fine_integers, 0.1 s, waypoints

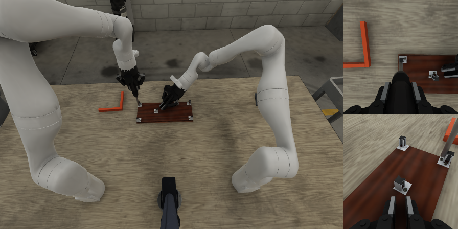R 479 9 39, -39 68 -61, 87 50 0, 13. L 497 153 183, 4 0 -100, 0 -100 0, 28. Camera -90 -4 813, 55 -3 -84, -5 -100 0
47910,882,3912,-11483,-19853,-5604,1287,49738,15297,18256,-31372,-25,-688,2809

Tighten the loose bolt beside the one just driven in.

47895,828,3689,-11517,-19863,-5574,1300,49549,15073,19677,-31370,-12,-692,44
